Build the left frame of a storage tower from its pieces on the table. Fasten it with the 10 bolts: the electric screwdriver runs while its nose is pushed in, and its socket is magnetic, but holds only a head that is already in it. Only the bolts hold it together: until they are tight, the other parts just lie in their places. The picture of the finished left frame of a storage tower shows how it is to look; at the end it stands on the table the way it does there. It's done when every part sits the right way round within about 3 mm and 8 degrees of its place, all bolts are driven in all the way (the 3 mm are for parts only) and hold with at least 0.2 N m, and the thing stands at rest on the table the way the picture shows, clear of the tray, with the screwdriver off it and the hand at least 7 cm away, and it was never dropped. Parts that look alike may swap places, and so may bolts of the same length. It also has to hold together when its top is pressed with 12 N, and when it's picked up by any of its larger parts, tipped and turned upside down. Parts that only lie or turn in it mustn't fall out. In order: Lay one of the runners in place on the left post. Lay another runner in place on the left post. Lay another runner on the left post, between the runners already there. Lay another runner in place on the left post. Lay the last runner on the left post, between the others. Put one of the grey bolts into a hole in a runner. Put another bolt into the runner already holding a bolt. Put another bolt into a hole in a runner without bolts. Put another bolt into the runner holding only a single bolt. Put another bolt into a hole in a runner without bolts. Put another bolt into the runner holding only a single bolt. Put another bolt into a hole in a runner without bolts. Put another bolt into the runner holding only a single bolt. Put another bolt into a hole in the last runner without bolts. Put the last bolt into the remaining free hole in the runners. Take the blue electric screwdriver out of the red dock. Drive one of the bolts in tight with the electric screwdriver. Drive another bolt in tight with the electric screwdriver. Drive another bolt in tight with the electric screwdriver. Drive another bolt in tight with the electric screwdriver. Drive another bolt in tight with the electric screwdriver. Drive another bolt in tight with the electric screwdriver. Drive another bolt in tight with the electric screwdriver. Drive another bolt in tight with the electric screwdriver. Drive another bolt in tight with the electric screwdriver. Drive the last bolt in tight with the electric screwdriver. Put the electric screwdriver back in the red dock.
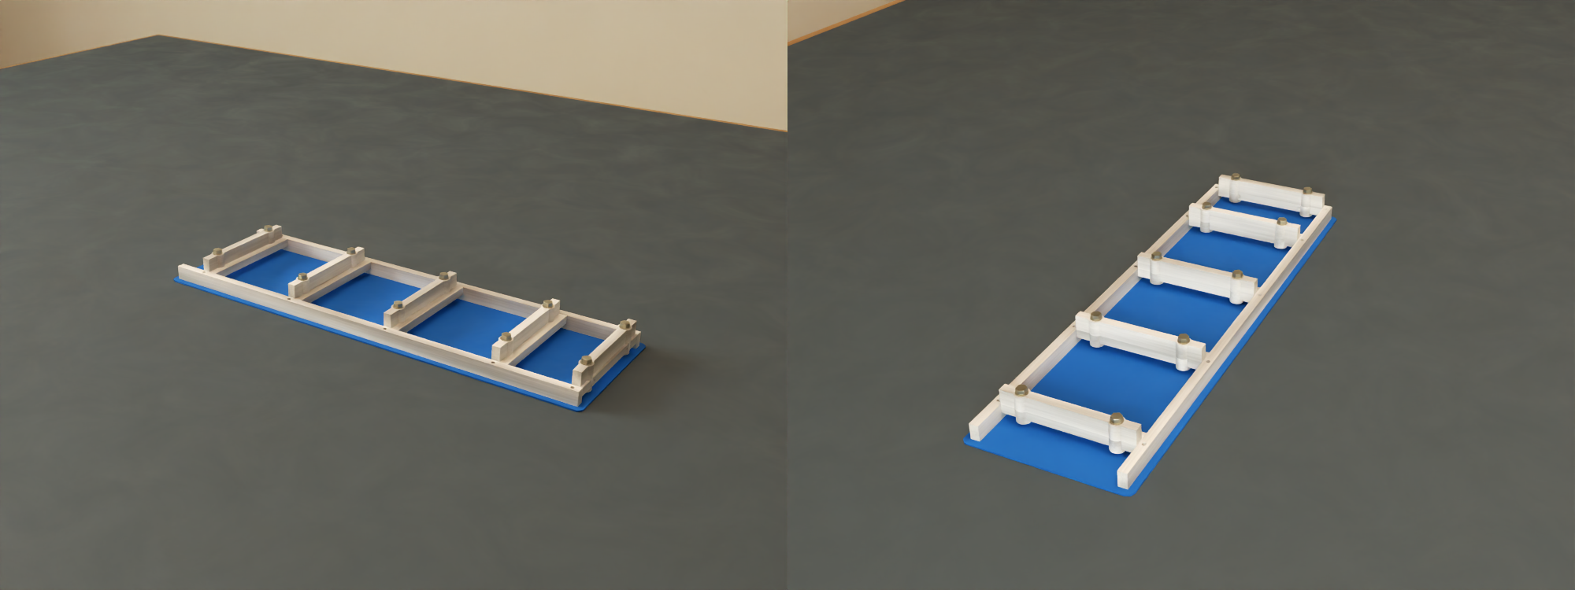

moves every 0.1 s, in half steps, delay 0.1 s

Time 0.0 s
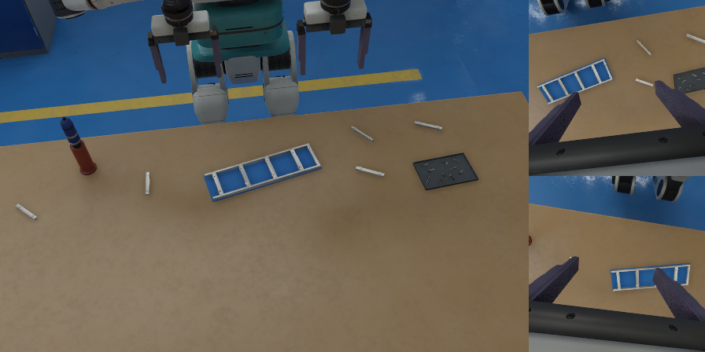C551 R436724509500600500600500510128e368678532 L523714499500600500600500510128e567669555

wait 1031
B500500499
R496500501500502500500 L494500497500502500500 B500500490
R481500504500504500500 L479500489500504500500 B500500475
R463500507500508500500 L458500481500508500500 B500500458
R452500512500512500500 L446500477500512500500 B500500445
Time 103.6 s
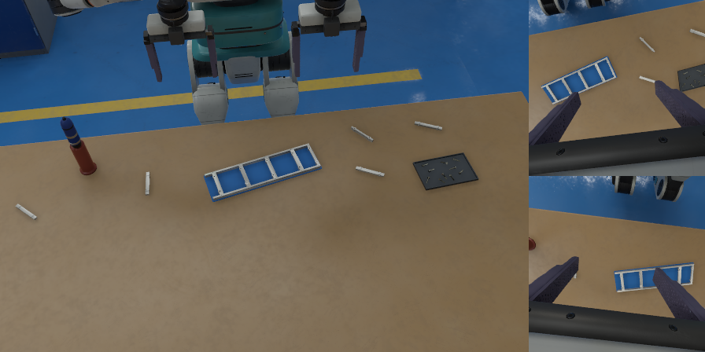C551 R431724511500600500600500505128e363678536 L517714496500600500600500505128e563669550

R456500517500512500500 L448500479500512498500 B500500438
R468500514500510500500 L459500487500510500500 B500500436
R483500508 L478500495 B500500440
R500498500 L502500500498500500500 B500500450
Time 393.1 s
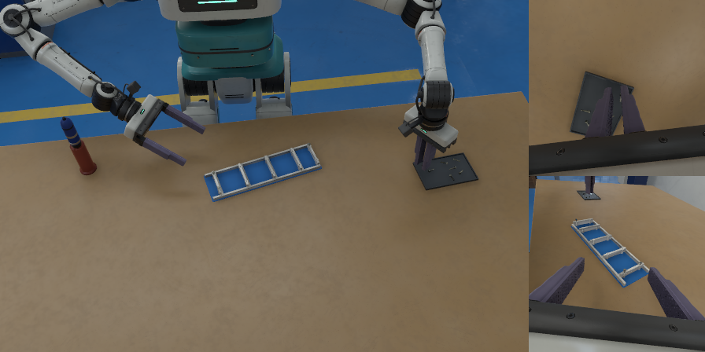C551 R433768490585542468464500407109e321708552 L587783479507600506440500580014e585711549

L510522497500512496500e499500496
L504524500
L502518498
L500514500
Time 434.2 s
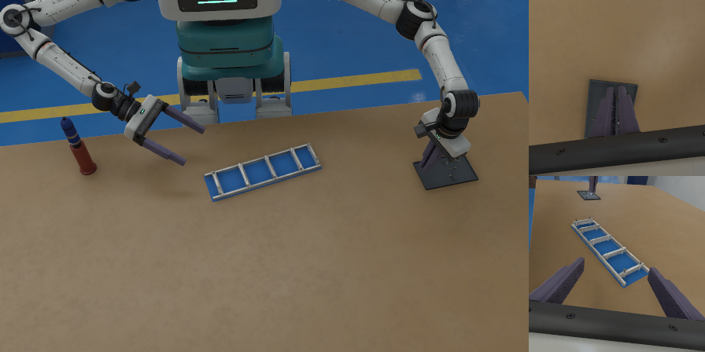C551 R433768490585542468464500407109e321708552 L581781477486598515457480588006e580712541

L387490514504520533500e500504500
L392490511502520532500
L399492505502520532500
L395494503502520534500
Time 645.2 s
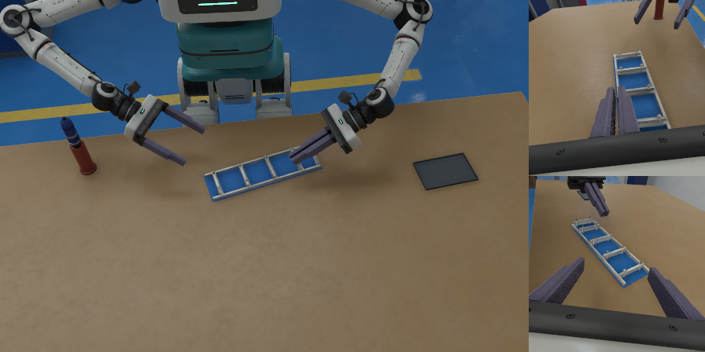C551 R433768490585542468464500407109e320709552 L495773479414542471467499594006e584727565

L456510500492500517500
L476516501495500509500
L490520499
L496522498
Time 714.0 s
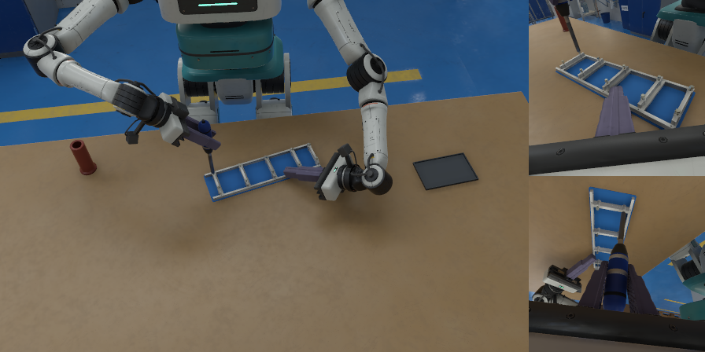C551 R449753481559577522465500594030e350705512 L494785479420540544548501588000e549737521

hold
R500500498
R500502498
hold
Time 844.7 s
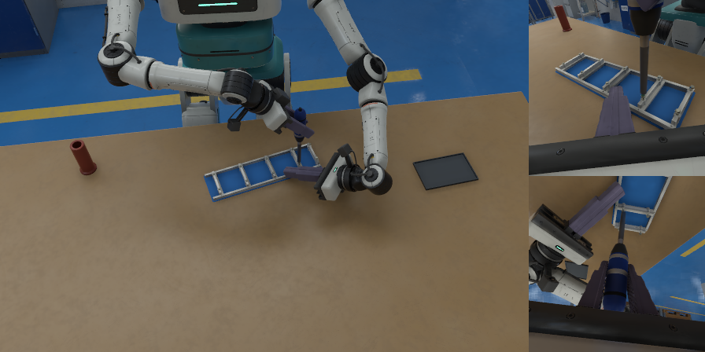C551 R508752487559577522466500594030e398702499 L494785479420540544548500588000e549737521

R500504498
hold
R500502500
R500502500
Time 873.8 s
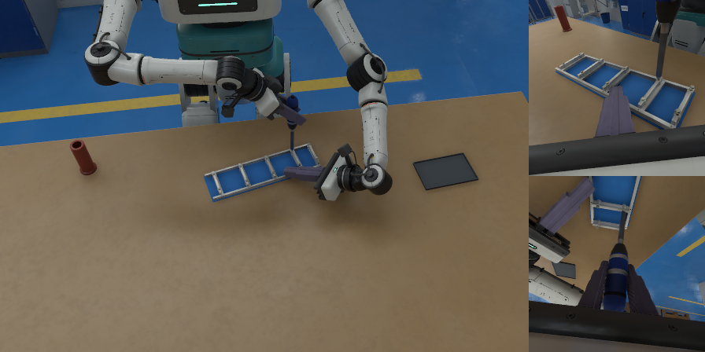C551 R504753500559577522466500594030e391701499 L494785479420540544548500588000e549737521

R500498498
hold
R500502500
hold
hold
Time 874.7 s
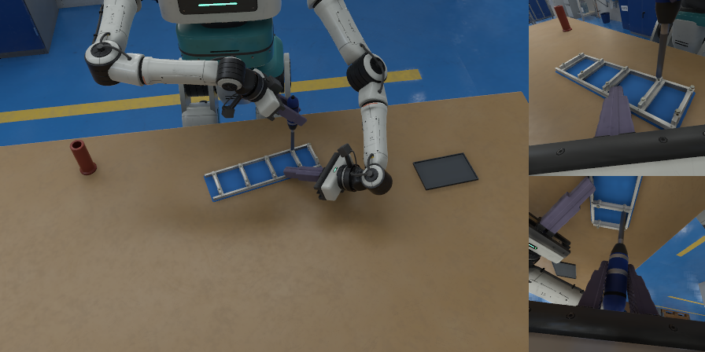C551 R505754500559577522466499594030e391701499 L494785479420540544548500588000e549737521

R500502502
R498502500
hold
R500502498
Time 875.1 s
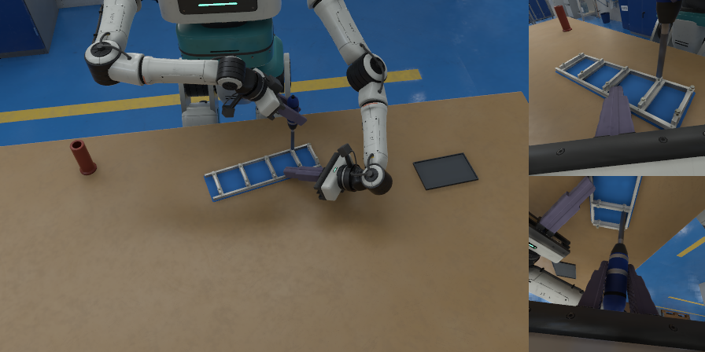C551 R504754500559577522466500594030e391701499 L494785479420540544548500588000e549737521

R502504498
hold
hold
hold
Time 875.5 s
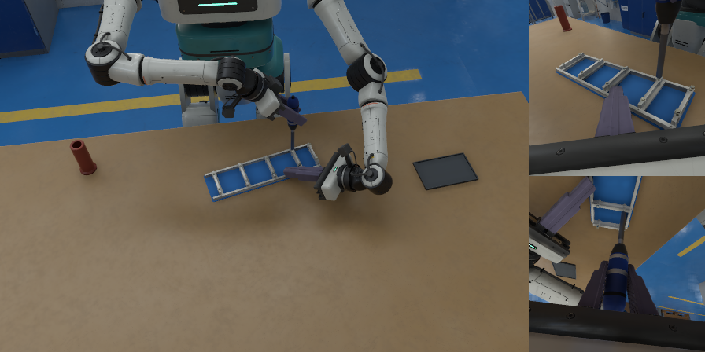C551 R505754500559577522466499594030e391701499 L494785479420540544548500588000e549737521

R502506500
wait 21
R502504498
R500504498
hold
R500506500
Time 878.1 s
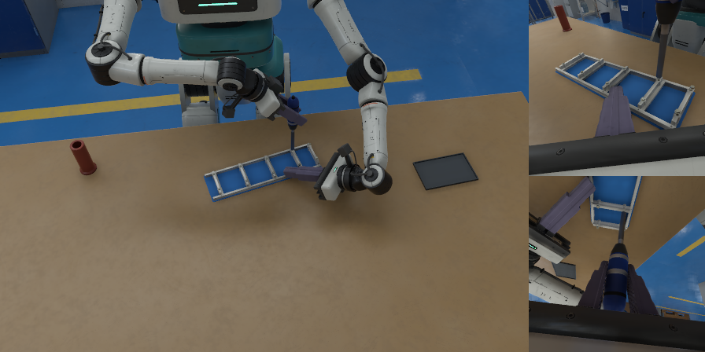C551 R505754500559577522466499594030e391701499 L494785479420540544548500588000e549737521

R500508500
hold
R502508500
hold
R500508500
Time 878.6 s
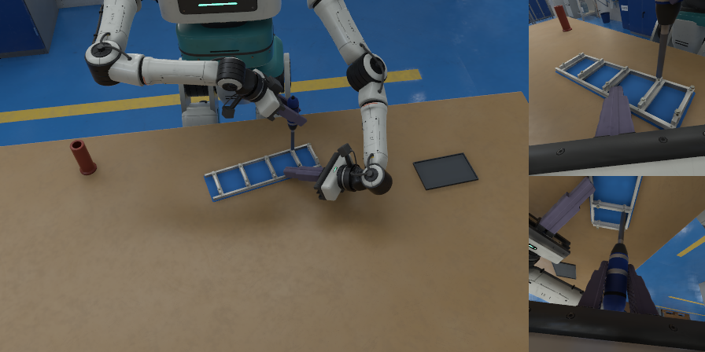C551 R505754500559577522466500594030e391702499 L494785479420540544548500588000e549737521

R500508500
R500508500
hold
R500508502
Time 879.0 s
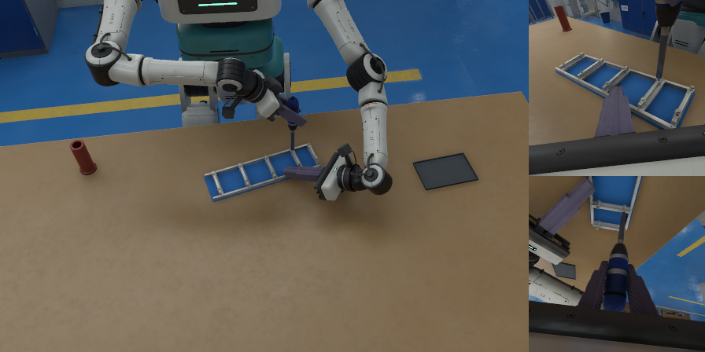C551 R504754500559577522466500594030e391702499 L494785479420540544548500588000e549737521

hold
R500510502
R500510500
R500510500
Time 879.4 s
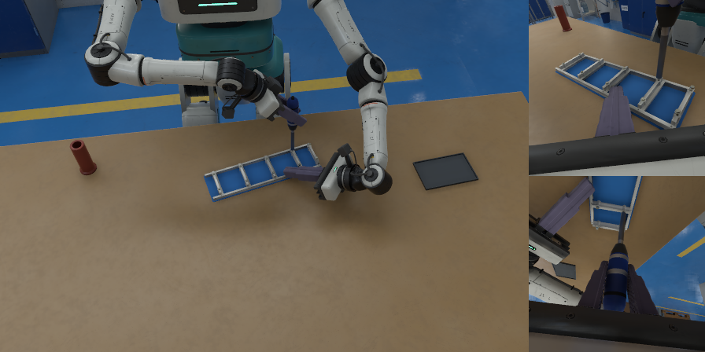C551 R504755500560577522466500594030e390702499 L494785479420540544548500588000e549737521

R500510500
R500510500
hold
hold
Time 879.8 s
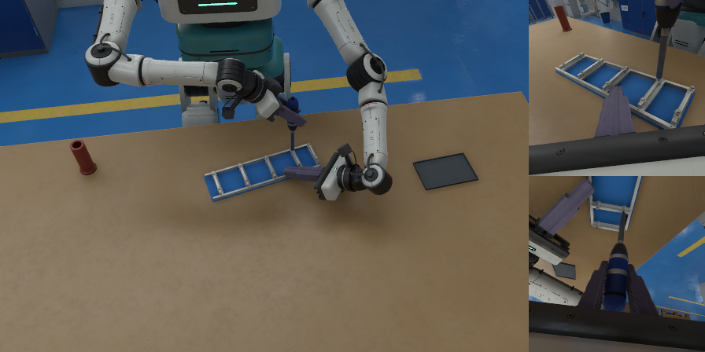C551 R504755500560577522466500594030e390702499 L494785479420540544548500588000e549737521

hold
R500510500
hold
R500512500
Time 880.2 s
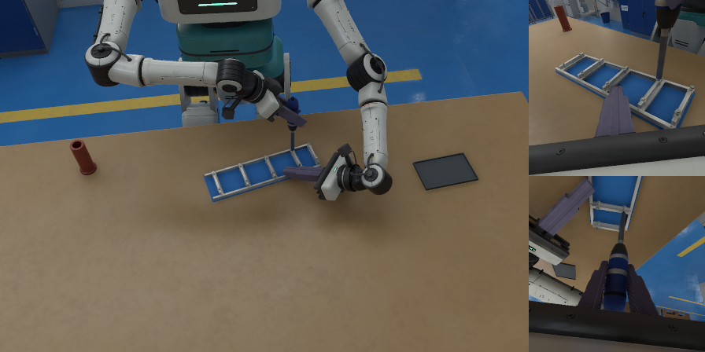C551 R504755500560577522466500594030e390702499 L494785479420540544548500588000e549737521

hold
hold
R500512500
hold
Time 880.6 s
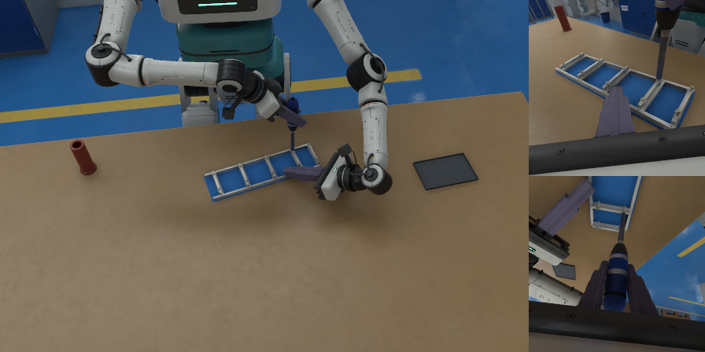C551 R504755500560577522466500594030e390702499 L494785479420540544548500588000e549737521

hold
hold
hold
hold
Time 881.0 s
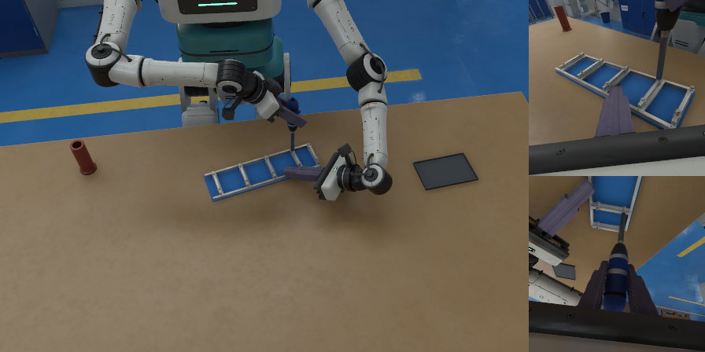C551 R504756500560577522466500594030e390702499 L494785479420540544548500588000e549737521

hold
hold
R500512500
hold
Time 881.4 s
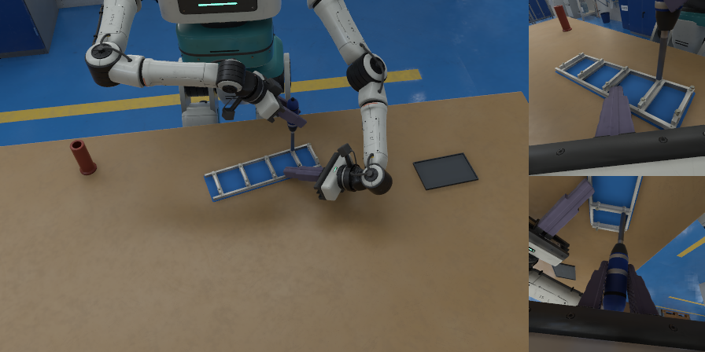C551 R504756500560577522466500594030e390703499 L494785479420540544548500588000e549737521

hold
hold
hold
hold
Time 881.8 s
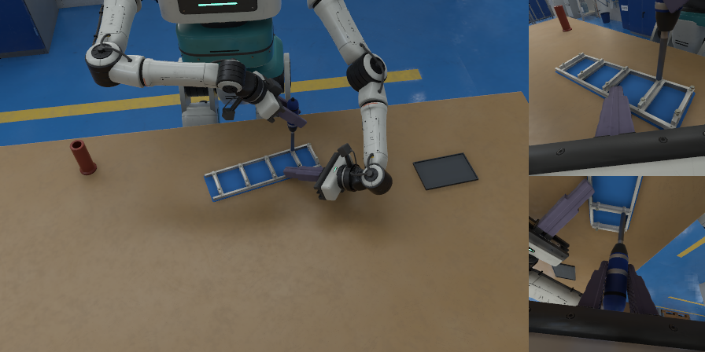C551 R504756500560577522466500594030e391703499 L494785479420540544548500588000e549737521

hold
hold
R500512502
hold
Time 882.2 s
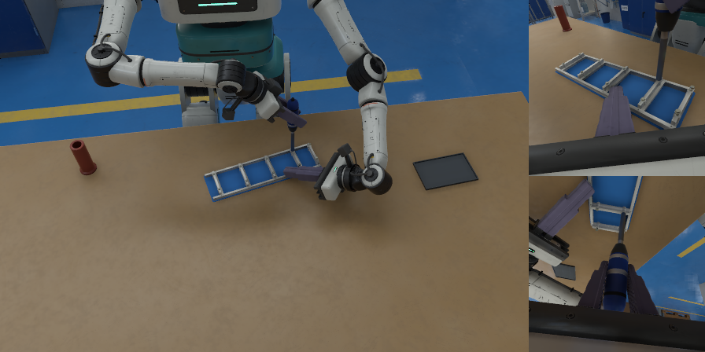C551 R504756500560577522466500594030e391703499 L494785479420540544548500588000e549737521

R500512502
hold
hold
R502512502
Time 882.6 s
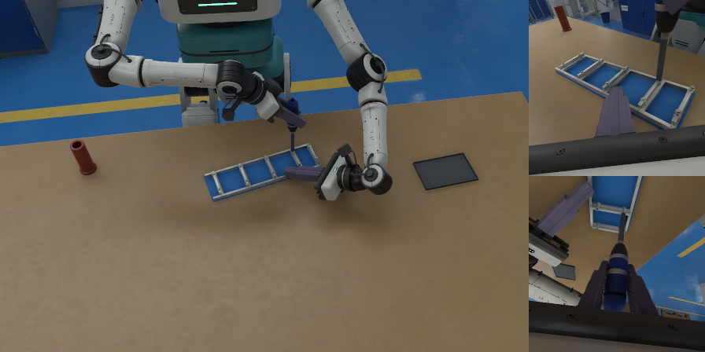C551 R504756500560577522466500594030e390703499 L494785479420540544548500588000e549737521

hold
R502512500
hold
hold
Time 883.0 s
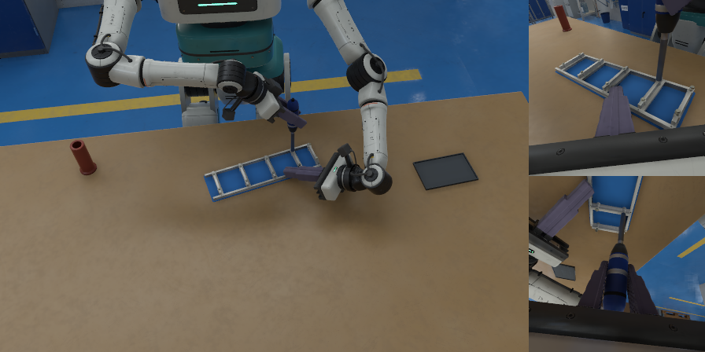C551 R504757500559577522466500594030e391703499 L494785479420540544548500588000e549737521

hold
hold
hold
hold
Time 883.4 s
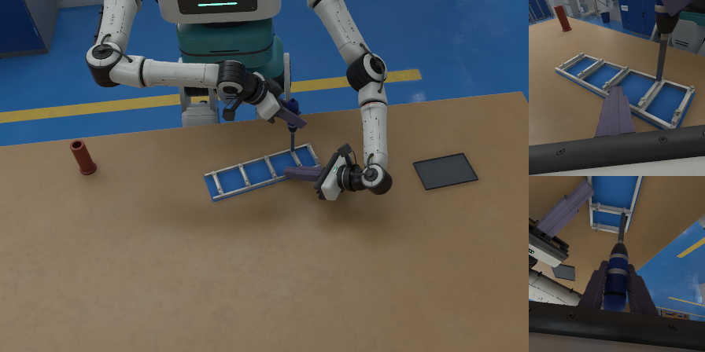C551 R504757500559577522465500594030e391703499 L494785479420540544548500588000e549737521

hold
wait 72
R502510500
R502506500
R502500500
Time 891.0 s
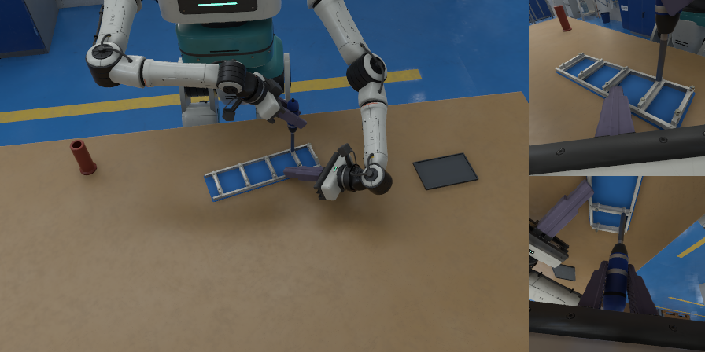C551 R505757500559577522466500594030e391703499 L494785479420540544548500588000e549737521

R502490500
R502480500
R502474500
R504480500
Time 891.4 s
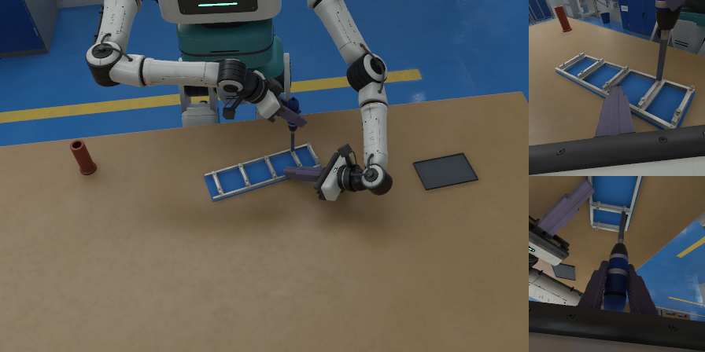C551 R505753500559577522466500594030e391701498 L494785479420540544548500588000e549737521

R519490506
R539492511
R548496516
R550502518
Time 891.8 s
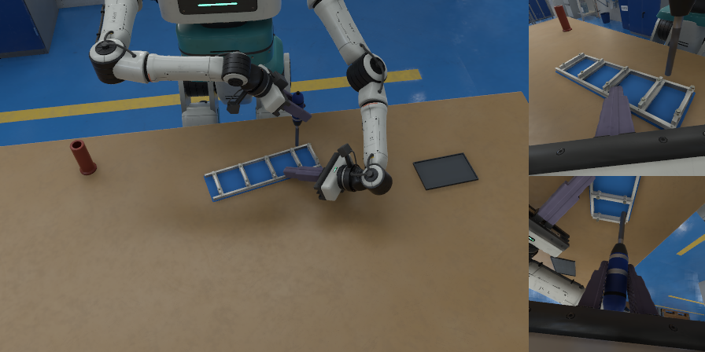C551 R509751501559577522465499594030e395700498 L494785479420540544548500588000e549737521

R537506513
R518508504
R506506499
hold
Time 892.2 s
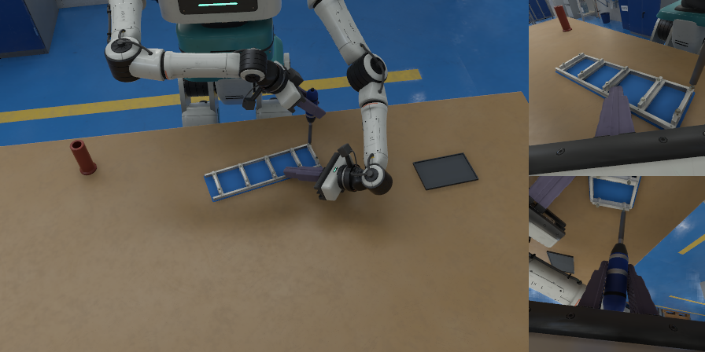C551 R517753504559578522465499594030e403700499 L494785479420540544548500588000e549737521

R500502500
hold
R500504500
hold
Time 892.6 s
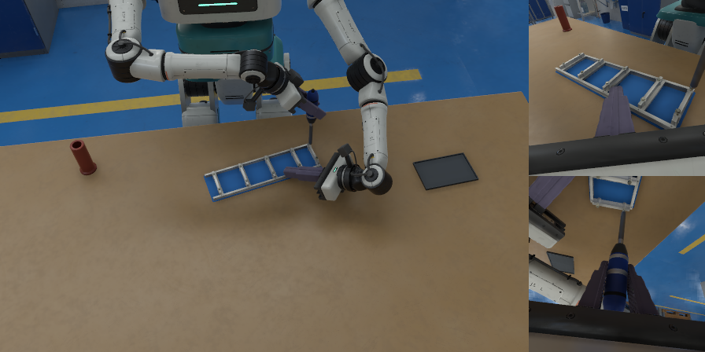C551 R517753504559577522466500594030e403700499 L494785479420540544548500588000e549737521

R500502500
R498502500
hold
R500502500
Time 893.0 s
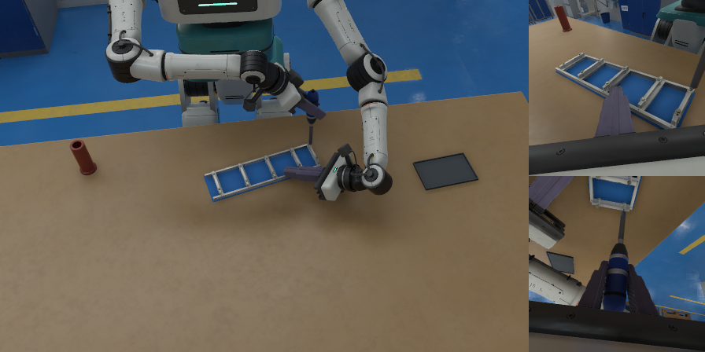C551 R517753504559577522466500594030e403700499 L494785479420540544548500588000e549737521

hold
R500504500
R498504500
R498504498
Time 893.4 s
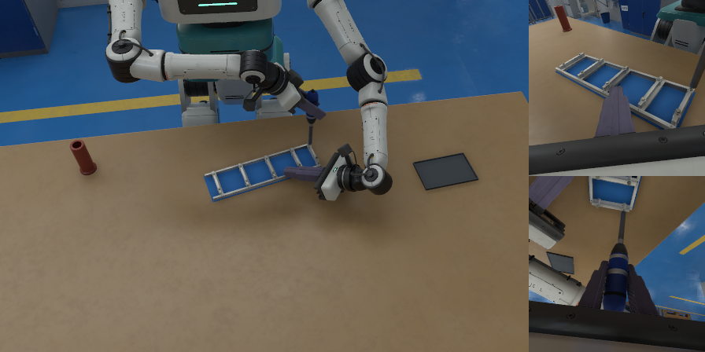C551 R517754504559577522466500594030e403700499 L494785479420540544548500588000e549737521

hold
R498504500
hold
hold
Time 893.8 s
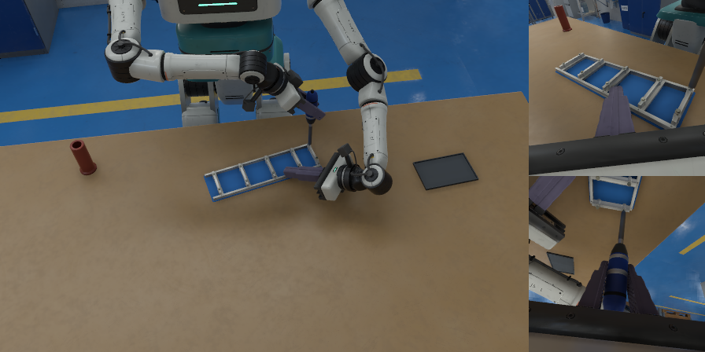C551 R517754504559577522466500594030e402700499 L494785479420540544548500588000e549737521

R500504498
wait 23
R500502500
R500500500
R502498500
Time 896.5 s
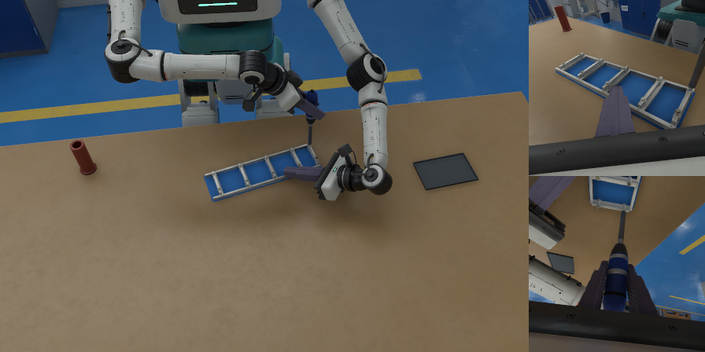C551 R517754504559577522466500594030e402700499 L494785479420540544548500588000e549737521

R502496498
R500496498
R498498498
hold
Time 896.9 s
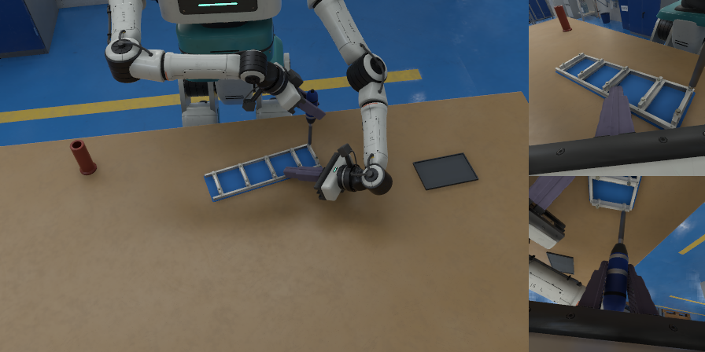C551 R517753504559577522465499594030e403700499 L494785479420540544548500588000e549737521

hold
R498500498
hold
hold
